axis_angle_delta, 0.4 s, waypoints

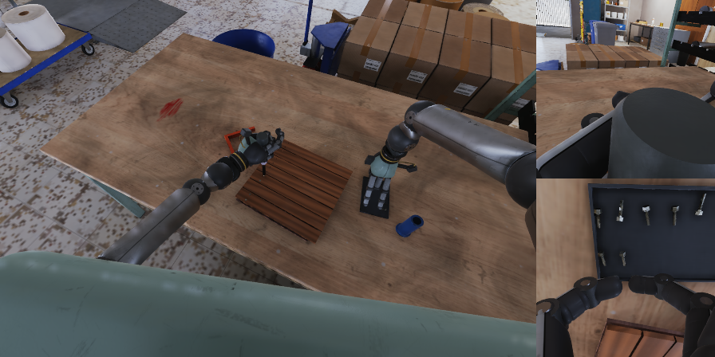R 602 -297 31, 0 1 -100, -100 5 0, 5, tips 0 -12 129, 23 102 129, 0 10 131, -23 99 133. L 632 44 207, 77 -64 4, -64 -77 3, 0, tips 0 -3 137, 23 31 54, 0 16 78, -23 34 49. Base. Camera 123 9 768, 51 7 -86, 14 -99 0

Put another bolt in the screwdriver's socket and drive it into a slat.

right position: 0.0 0.0 0.0; gripper: 0.4; thumb: 0.0 0.1 -0.1; index: 0.0 0.0 0.0; middle: 0.0 0.0 0.0; ring: 0.0 0.3 -0.3
left position: 0.0 0.1 0.0; rotation: 0.22 0.97 0.10 0.3; thumb: 0.0 -1.5 -0.7; index: -0.1 -4.1 -3.3; middle: 0.1 -2.8 -5.9; ring: 0.1 -4.6 -3.0
base: 0.0 0.0 0.0
